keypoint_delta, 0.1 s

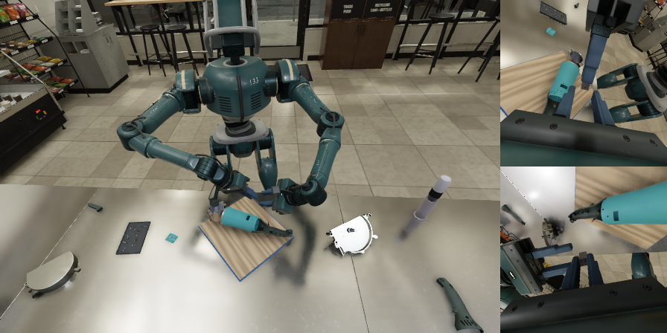R -28 653 573, 64 76 10, -72 55 42, 14. L 13 660 563, -70 57 42, 26 -35 90, 32. Base. Camera 1618, -4 67 74, 100 6 0

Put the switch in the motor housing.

R500500500490508506510492494 L497501502 B500500500
